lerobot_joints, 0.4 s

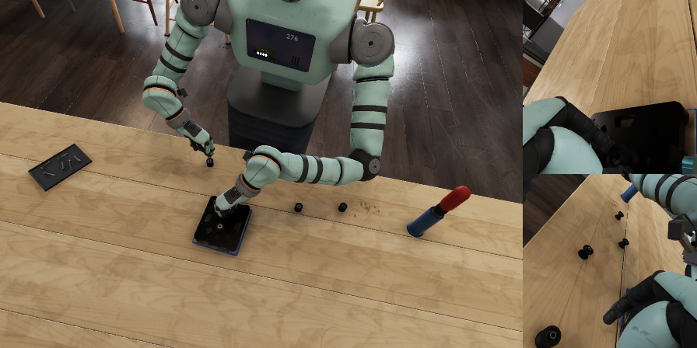R joints 28 27 -10 128 108 -125 17, 385 -125 850, 0 0 -100, 18 98 0, 21, tips 13 16 105, 12 63 106, 6 37 62. L joints 52 26 -43 102 58 -86 47, 523 5 806, 4 -1 -100, -76 65 -3, 3, tips 13 -28 104, 13 -49 105, 6 -38 53. Torso joints 191. Base. Camera 846 158 1554, -53 -12 -84, -32 94 7
{"right_j1.pos": 28.3, "right_j2.pos": 27.4, "right_j3.pos": -10.2, "right_j4.pos": 127.9, "right_j5.pos": 107.6, "right_j6.pos": -125.4, "right_j7.pos": 16.6, "right_grip.pos": 26, "right_thumb_x.pos": 12.6, "right_thumb_y.pos": 16.1, "right_thumb_z.pos": 104.8, "right_index_x.pos": 12.1, "right_index_y.pos": 63.0, "right_index_z.pos": 105.9, "right_middle_x.pos": 5.6, "right_middle_y.pos": 36.6, "right_middle_z.pos": 61.8, "left_j1.pos": 52.0, "left_j2.pos": 26.2, "left_j3.pos": -42.8, "left_j4.pos": 101.6, "left_j5.pos": 57.8, "left_j6.pos": -85.7, "left_j7.pos": 46.7, "left_grip.pos": 3, "left_thumb_x.pos": 13.5, "left_thumb_y.pos": -27.9, "left_thumb_z.pos": 103.5, "left_index_x.pos": 13.3, "left_index_y.pos": -48.8, "left_index_z.pos": 105.0, "left_middle_x.pos": 5.6, "left_middle_y.pos": -37.5, "left_middle_z.pos": 52.6, "t1.pos": 191.3, "forward.pos": 0.0, "left.pos": 0.0, "turn_left.pos": 0.0}

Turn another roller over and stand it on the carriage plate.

{"right_j1.pos": 28.3, "right_j2.pos": 27.4, "right_j3.pos": -10.2, "right_j4.pos": 127.9, "right_j5.pos": 107.6, "right_j6.pos": -125.4, "right_j7.pos": 16.6, "right_grip.pos": 26, "right_thumb_x.pos": 12.2, "right_thumb_y.pos": 16.1, "right_thumb_z.pos": 104.8, "right_index_x.pos": 12.1, "right_index_y.pos": 62.9, "right_index_z.pos": 105.8, "right_middle_x.pos": 5.6, "right_middle_y.pos": 36.4, "right_middle_z.pos": 61.3, "left_j1.pos": 52.0, "left_j2.pos": 26.2, "left_j3.pos": -42.8, "left_j4.pos": 101.5, "left_j5.pos": 57.9, "left_j6.pos": -85.7, "left_j7.pos": 46.6, "left_grip.pos": 10, "left_thumb_x.pos": 13.4, "left_thumb_y.pos": -23.5, "left_thumb_z.pos": 103.7, "left_index_x.pos": 12.8, "left_index_y.pos": -53.4, "left_index_z.pos": 105.1, "left_middle_x.pos": 5.6, "left_middle_y.pos": -37.6, "left_middle_z.pos": 52.6, "t1.pos": 191.3, "forward.pos": 0.0, "left.pos": -0.2, "turn_left.pos": 0.0}
